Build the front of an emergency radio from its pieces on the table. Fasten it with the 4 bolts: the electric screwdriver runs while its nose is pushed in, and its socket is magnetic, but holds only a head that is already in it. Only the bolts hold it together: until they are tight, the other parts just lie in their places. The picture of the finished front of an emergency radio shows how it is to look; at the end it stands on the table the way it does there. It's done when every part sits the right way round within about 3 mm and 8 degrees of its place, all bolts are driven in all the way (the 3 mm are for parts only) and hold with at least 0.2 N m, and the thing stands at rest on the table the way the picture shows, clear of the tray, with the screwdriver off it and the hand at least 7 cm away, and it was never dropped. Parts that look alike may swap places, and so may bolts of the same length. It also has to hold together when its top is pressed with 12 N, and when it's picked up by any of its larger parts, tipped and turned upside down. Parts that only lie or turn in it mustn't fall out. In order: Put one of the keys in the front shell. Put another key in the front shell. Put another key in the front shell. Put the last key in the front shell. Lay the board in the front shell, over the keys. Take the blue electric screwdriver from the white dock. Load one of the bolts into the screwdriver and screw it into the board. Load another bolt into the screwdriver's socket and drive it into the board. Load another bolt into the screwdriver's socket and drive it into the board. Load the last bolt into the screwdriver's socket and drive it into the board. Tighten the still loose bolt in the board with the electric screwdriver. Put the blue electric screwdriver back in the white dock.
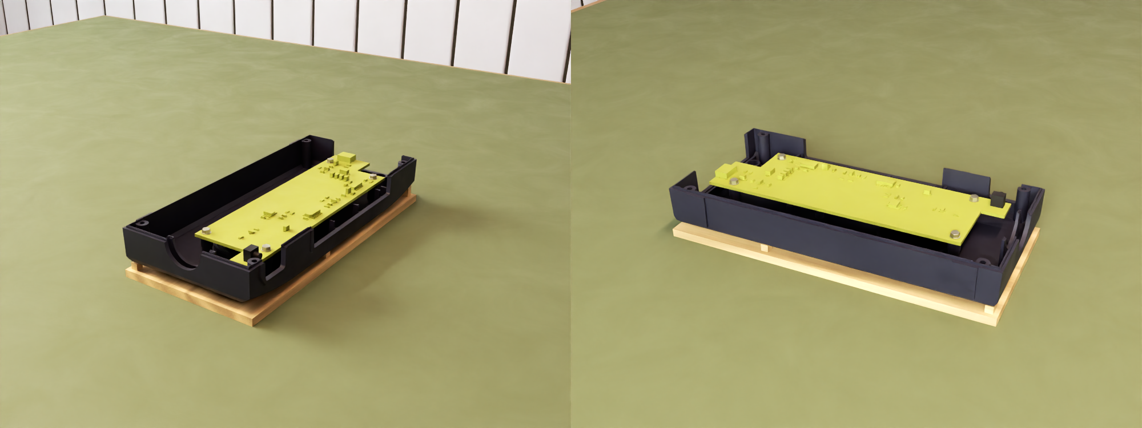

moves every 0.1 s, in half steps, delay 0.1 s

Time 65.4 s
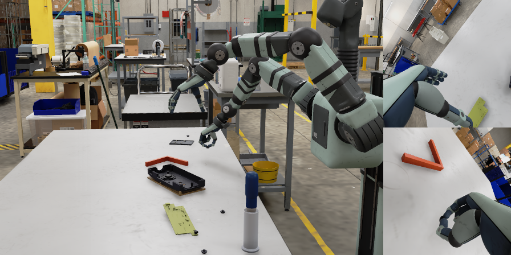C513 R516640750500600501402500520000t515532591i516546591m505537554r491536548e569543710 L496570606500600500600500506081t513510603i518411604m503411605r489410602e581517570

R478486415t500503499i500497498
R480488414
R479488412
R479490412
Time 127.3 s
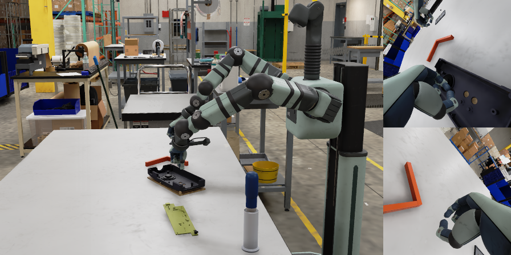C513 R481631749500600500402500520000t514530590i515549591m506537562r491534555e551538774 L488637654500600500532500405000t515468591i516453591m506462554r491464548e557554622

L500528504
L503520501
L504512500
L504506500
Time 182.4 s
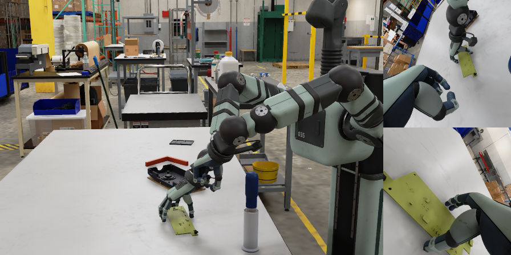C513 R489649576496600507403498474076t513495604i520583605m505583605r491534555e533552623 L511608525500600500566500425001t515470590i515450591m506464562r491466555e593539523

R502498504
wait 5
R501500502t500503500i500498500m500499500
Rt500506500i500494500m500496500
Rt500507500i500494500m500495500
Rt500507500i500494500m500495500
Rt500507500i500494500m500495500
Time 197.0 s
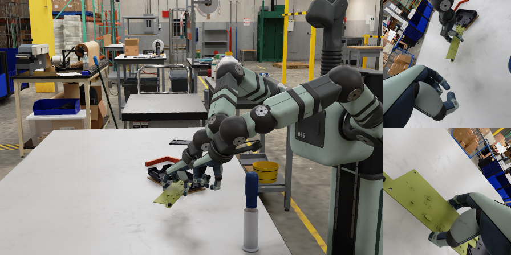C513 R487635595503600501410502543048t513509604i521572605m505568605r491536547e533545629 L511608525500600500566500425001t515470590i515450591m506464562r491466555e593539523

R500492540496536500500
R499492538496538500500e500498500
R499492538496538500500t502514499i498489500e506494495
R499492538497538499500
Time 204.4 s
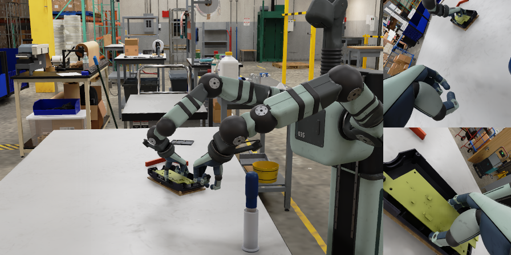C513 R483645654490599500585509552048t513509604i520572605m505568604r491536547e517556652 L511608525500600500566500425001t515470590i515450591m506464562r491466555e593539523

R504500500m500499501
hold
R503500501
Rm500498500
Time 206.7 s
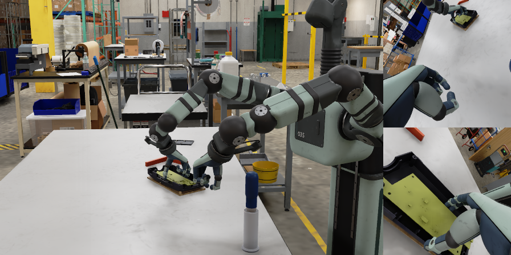C513 R484642654488599499585511551070t513497604i520580605m506579605r491534555e518553655 L511608525500600500566500425001t515470590i515450591m506464562r491466555e593539523

R504456503
R504460503
R503470501
R503484501
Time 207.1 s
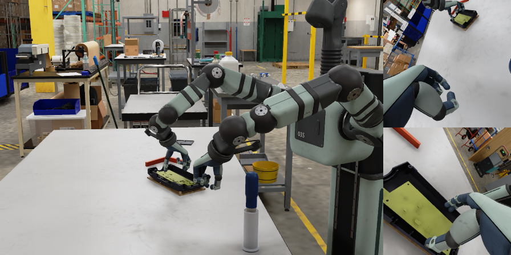C513 R484634655487599499585512551068t513499604i519580605m506579605r491534555e520547655 L511608525500600500566500425001t515470590i515450591m506464562r491466555e593539523

hold
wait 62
Li500500501
Lt500505505i499494507m499500506r500501502
Lt499517512i499481513m498493523r500501515
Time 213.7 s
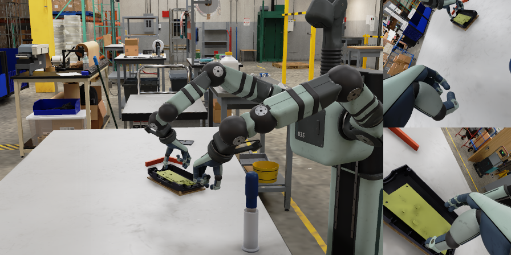C513 R484632654488599499585511551067t513499604i519580605m506579605r491534555e520546655 L511608525500600500566500425001t515470590i515450592m506464562r491466555e593539523

Lt500530514i500468512m498471539r499489536
Lt500531509i502470506m498450536r498455545
Lt499524502i504482501m499454520r498450533
Lt498513499i503491499m501474505r499458512
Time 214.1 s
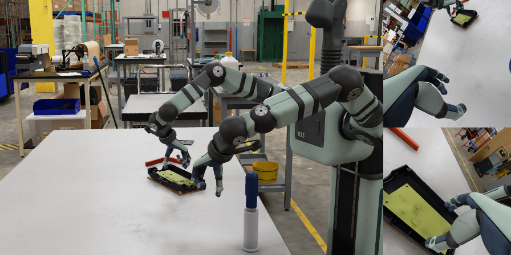C513 R484632654488599499585511551067t513499604i519580605m506579605r491534555e520546655 L511608525500600500566500425053t515496605i515420606m503441601r490457591e593539523

Lt498507498i502496499m501488499r500479500
Lm500495500r500488498
hold
hold
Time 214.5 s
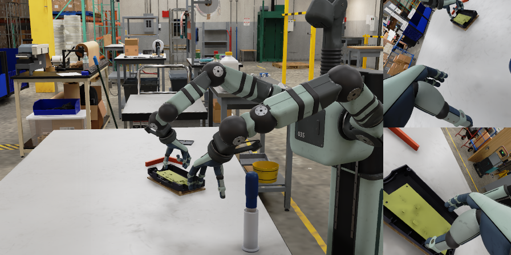C513 R484632654488599499585511551067t513499604i519580605m506579605r491534555e520546655 L511608525500600500566500425081t513510603i518413605m504412605r490413603e593539523

hold
L504498500502498499500
L507496496505496496500
R503498501 L513494491508490494500
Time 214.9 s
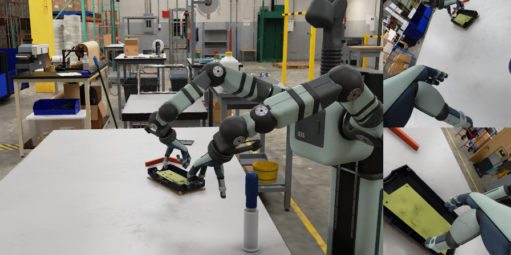C513 R484632655488599499585511551067t513499604i519580605m506579605r491534555e520546655 L511608525500600501567500425081t513510603i518413605m503410605r489410602e594539522

L518492487513486491500
L523490482518482487500
L524490481522480485500
L526490481522478487500
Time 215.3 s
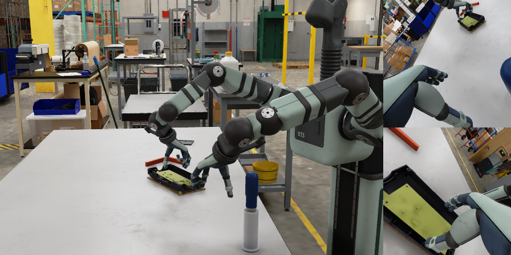C513 R484632654488599499585511551067t513499604i519580605m506579605r491534555e520546654 L515607522508599512575502433081t513510603i518413605m503410605r489410602e596541519

L528492480522478487500
L528492480523480489500
L527492478523480489500
L527496478526478490500
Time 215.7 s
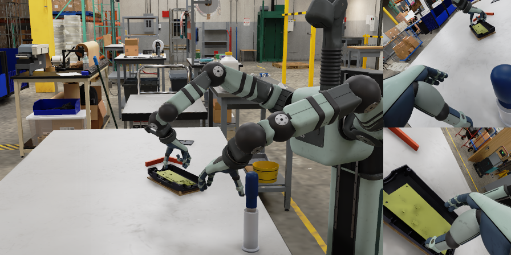C513 R484632654487599499585511551067t513499604i519580605m506579605r491534555e520546654 L521605518513594531584505447081t513510603i518413605m503410605r489410602e601544514

L529496481526478490500
L531496481527478491500
L532496478528480493500
L533498477527480496500
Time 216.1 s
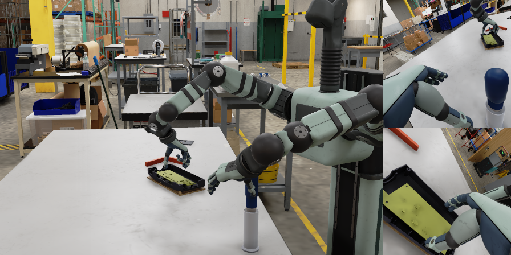C513 R484632654488599499585511551067t513499604i519580605m506579605r491534555e520546654 L527604513513585551592508463081t513510603i518413605m503410605r489410602e608549508

L532500478527478496500
L532502478529478495500
L530500479530478497500
L532500480529478499500
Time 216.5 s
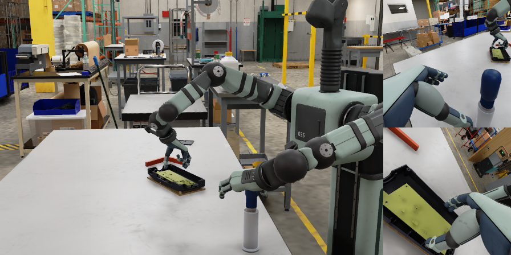C513 R484632654487599499585511551067t513499604i519580605m506579605r491534555e520546654 L533604508506572569597511480081t513510603i518413605m503410605r489410602e617556503

L532502480530480501500
L533504482530480501500
L535504481529480504500
L533504482529480506500
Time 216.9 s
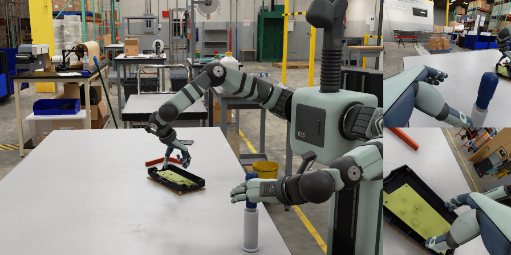C513 R484632654488599499585511551067t513499604i519580605m506579605r491534555e520546654 L539604504494555583599514498081t513510603i518413605m503410605r489410602e628565499

L533504482529480506500
L531506485525482506500
L525506488521484506500
L519504493516488506500
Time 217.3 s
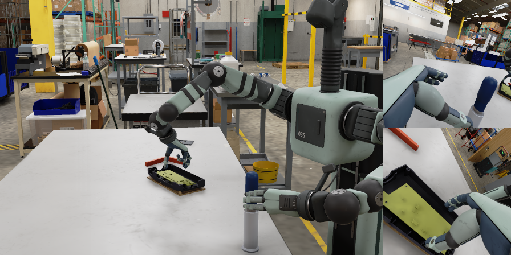C513 R484632654487599499585511551067t513499604i519580605m506579605r491534555e520546654 L545605500480537591597516515081t513510603i518413605m503410605r489410602e639574498

L513502496511492504500
L509500500
L504498503
L502498504500500500500
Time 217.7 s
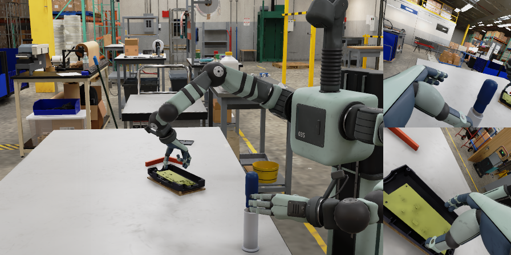C513 R484632654487599499585511551067t513499604i519580605m506579605r491534555e520547654 L548606499474530592596517521081t513510603i518413605m503410605r489410602e643577499

hold
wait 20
L501498506503500501500
L499498512507500501500
L495498522513500505500
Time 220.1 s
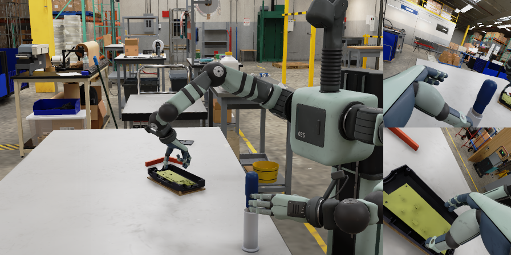C513 R484632654487599499585511551067t513499604i519580605m506579605r491534555e520546654 L548606499474528592596517521081t513510603i518413605m503410605r489410602e643577499

L493498530519500506500
L491498540526500507500
L488496548533500508500
L488496553536500509500
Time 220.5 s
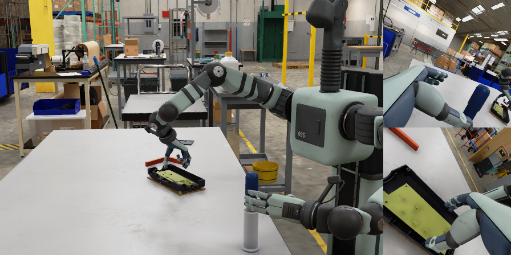C513 R484632654487599499585511551067t513499604i519580605m506579605r491534555e520546654 L546605506474512596595518524081t513510603i518413605m503410605r489410602e642581499

L489496550534500510500
L488498553529500508500
L488498557521500506500
L488498562513500505500
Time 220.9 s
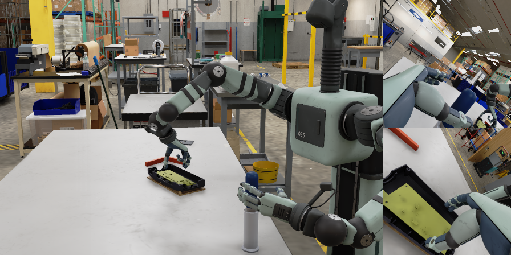C513 R484632654487599499585511551067t513499604i519580605m506579605r491534555e520547654 L543604517474488596594517528081t513510603i518413605m503410605r489410602e639588499

L487496564
L486498562503500501500
L486500558
L488500553
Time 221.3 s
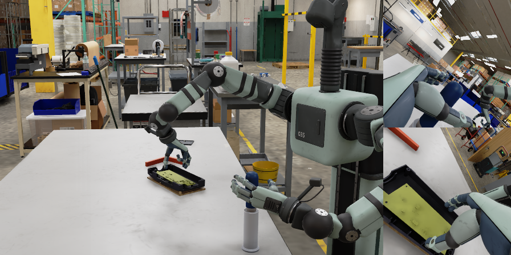C513 R484632654487599499585511551067t513499604i519580605m506579605r491534555e520546654 L540604530474483595594517529081t513510603i518413605m503410605r489410602e638589499

L489498546e491508500
L493500535
L494500525
L495496518
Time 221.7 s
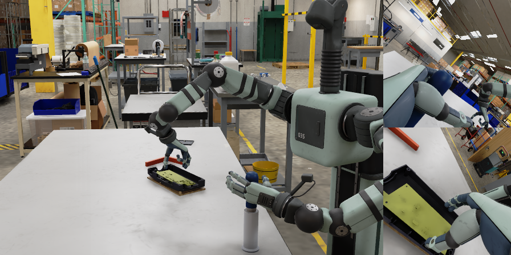C513 R484632654487599499585511551067t513499604i519580605m506579605r491534555e521547654 L537604538474483595594517529081t513510603i518413605m503410605r489410602e636590499

L497496512
hold
hold
hold
hold
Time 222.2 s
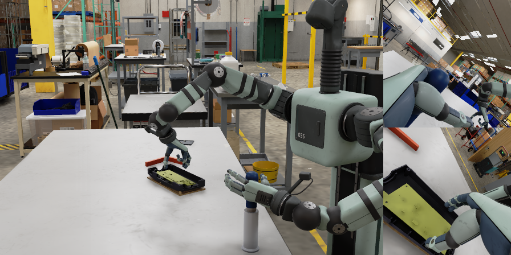C513 R484632654487599499585511551067t513499604i519580605m506579605r491534555e521547654 L537604540474483595594517529081t513510603i518413605m503410605r489410602e635590499

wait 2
Lt501497501i500508502m500503500
Lt507479504i500534497m500519498r500513502
Lt512455498i499553475m501550479r501544492
Lt512447489i500543453m501551459r502558468
Lt510456483i499518453m501535453r502544448
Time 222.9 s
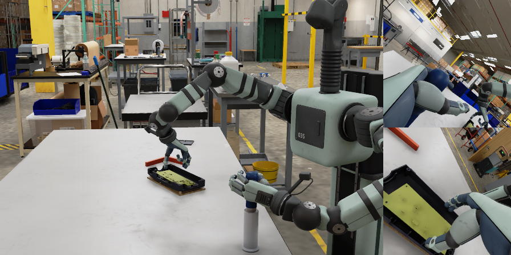C513 R484632654487599499585511551067t513499604i519580605m506579605r491534555e521547654 L537604540474483595594517529019t521483606i518458594m504445597r490438601e635590499

Lt506473483i500501472m500511467r502519457
Lt501486488i500496485m500502486
L502500499t501490491i500497485m500500487r500499486
Lt501490490i500495482m500500486r500498485
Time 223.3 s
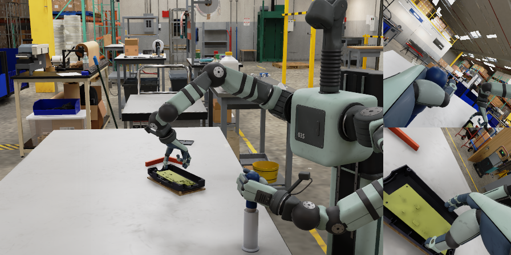C513 R484632655488599499585511551067t513499604i519580605m506579605r491534555e521547654 L536603540474482595594518529000t529452590i517467568m504467568r492471565e635590499

Lt500492493m501499485r500497484
Lt500493494i501493481m501499484r500496483
Lt500494495i501494481m501498483r500495482
Lt500493495m500497482r500494481
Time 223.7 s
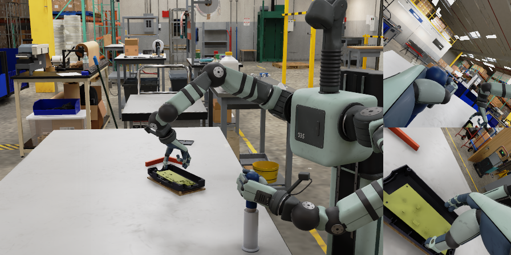C513 R484632655488599499585511551067t513499604i519580605m506579605r491534555e521547654 L536604540474482595594518529000t529449586i517468567m505468567r492471564e635590499

Li501494480m500496481r500494480
Lt500492495m500495480r499493479
Li500494480r499493479
Lt499491495i500494479m500495479r499493479
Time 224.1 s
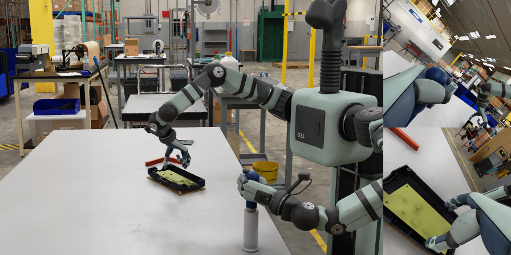C513 R484632655488599499585511551067t513499604i519580605m506579605r491534555e521547654 L536603541475482595594518529000t529449585i517468567m505468566r492472563e635590499

Lt499491495
Lt499490495m500495479r500493478
Lr500491477
Lt499489494m500496478r500491478
Lt499488494i500494478m500496477
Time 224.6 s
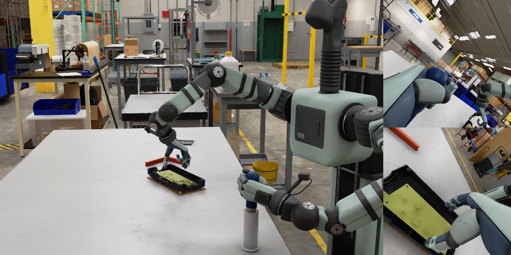C513 R484632655488599499585511551067t513499604i519580605m506579605r491534555e521547654 L536603541475482595594518529000t529449587i517469566m504469566r492473562e635590499

Lr499491476
Li500495477m501495477r499491477
Lr499491476
Li501494477m501495476
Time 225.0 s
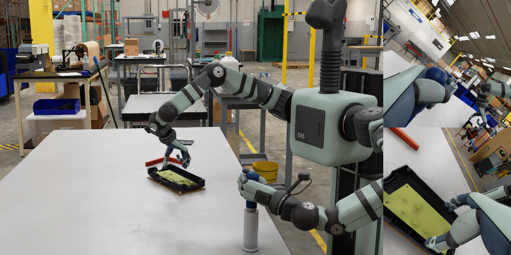C513 R484632655488599499585511551067t513499604i519580605m506579605r491534555e521547654 L536603541475481595594518528000t529449588i516469566m504469565r492473562e634590499

Lr500491476
Li501494476
hold
Lt499487492i500494476
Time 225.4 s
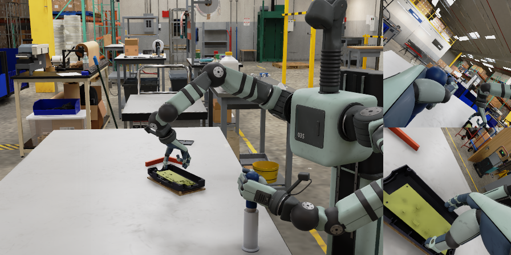C513 R484632655488599499585511551067t513499604i519580605m506579605r491534555e521547654 L536603541475481595594518528000t529450588i517470566m505470565r492474561e634590499

Li500494477
Lt499487491
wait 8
Lt498488492
Lm500494477
Lt498488493
hold
Lm500495476
Lt499488493m500495477
hold
hold
Lt499488492
hold
hold
hold
Lm501495477
hold
hold
hold
hold
hold
Lt499489493
hold
hold
hold
Lr500490476
hold
R504494500
R504486498 L505496493t498489494
R504478498 L506490495
R504474500 L506482495
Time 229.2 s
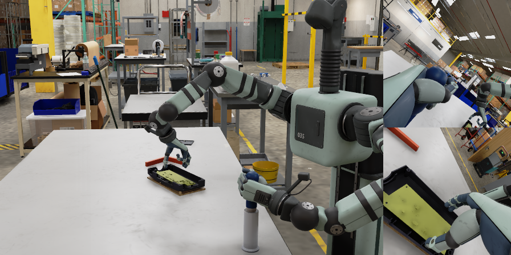C513 R484631654488599499585511551067t513499604i519580605m506579605r491534555e521546654 L536603541475481595594518528000t529449588i517470566m505470565r493474561e634590499

R505472502 L505468497
R504474503e507484488 L504450498m500494477
R504482503 L504436498
L503426501t498488493i500494476r499489476
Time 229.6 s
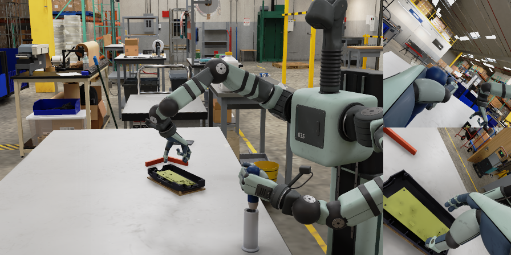C513 R484626654488599499585511551067t513499604i519580605m506579605r491534555e523543653 L537597540474482595594518529000t529449588i517470566m505470565r493475561e637587499

L503424501i500494477
L503422501
L503420501
L502422504
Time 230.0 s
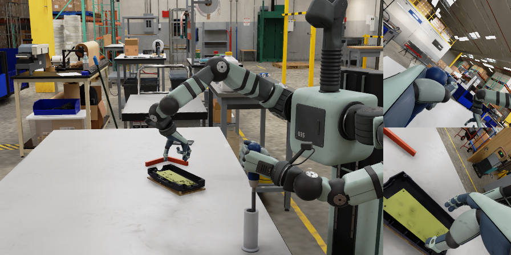C513 R484625654488599499585511551067t513499604i519580605m506579605r491534555e523542653 L537582540474482595594518529000t529449589i517470566m504470564r492475561e641581499

L501428502e509488500
L499436503t498488492
L498452501i500494476
L501466502497498499500i500494477
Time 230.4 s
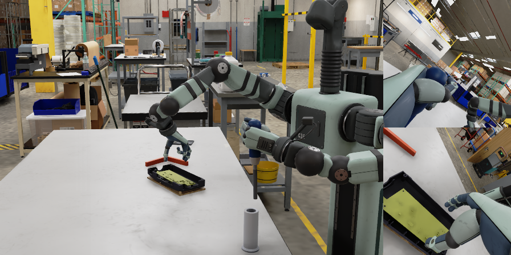C513 R484625654488599499585511551067t513499604i519580605m506579605r491534555e524543652 L537567540474482595594517529000t529449589i517470566m504471564r493475561e643578499

L504482503
hold
L502496504
Lm501494477
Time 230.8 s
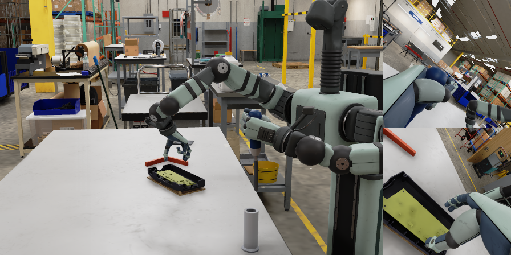C513 R484625654487599499585511551067t513499604i519580605m506579605r491534555e524542652 L537562540473483595594517530000t529449588i517470566m504471564r493475561e644577499

hold
hold
B499498500
Lt498488492 B496492500
B492482500
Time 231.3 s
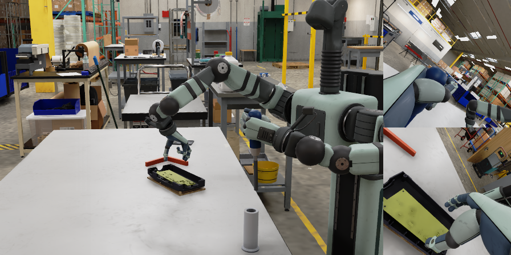C513 R484625655487599499585511551067t513499604i519580605m506579605r491534555e524542652 L537563540473483595594517529000t529449588i517470566m505471564r493475560e644577499

Li499494476 B488472500
Li499494477 B484463500
B481454500
Lm500494477 B478448500
